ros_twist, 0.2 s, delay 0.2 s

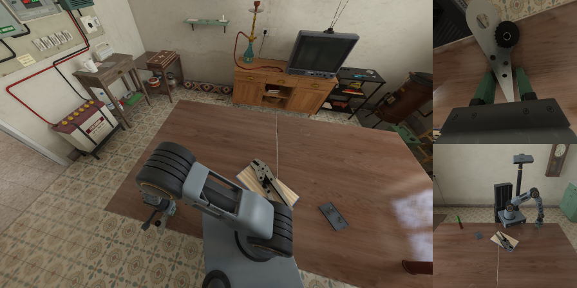R 233 368 12, 1 -1 -100, 46 89 0, 41. Base. Camera 14 156 780, 61 -8 -78, -13 -99 0

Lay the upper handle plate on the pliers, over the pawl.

twist: {linear: {x: 0.000, y: 0.000, z: 0.003}, angular: {x: 0.00, y: 0.00, z: 0.00}}
gripper: {position: 0.002}
cmd_vel: {linear: {x: 0.000, y: 0.000}, angular: {z: 0.00}}
